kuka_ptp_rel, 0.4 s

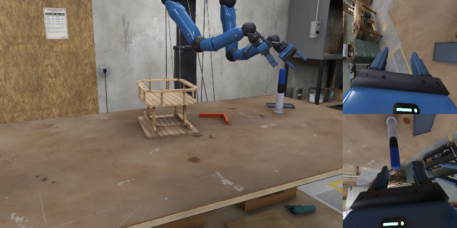R joints -25 34 77 16 -75 -24, 663 123 258, 41 48 -78, -77 64 0, 62. L joints 15 5 110 0 -59 113, 618 356 242, 79 21 -57, -41 -51 -76, 62. Torso joints 724. Base. Camera 1851 -1003 406, -88 40 -26, 41 91 0

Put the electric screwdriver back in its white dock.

R: PTP_REL {A1 -3.28, A2 4.13, A3 -2.27, A4 -2.03, A5 -0.99, A6 3.51}
R: GRIP(62.9)
L: PTP_REL {A1 -0.20, A2 -0.06, A3 0.18, A4 -0.24, A5 -0.09, A6 0.17}
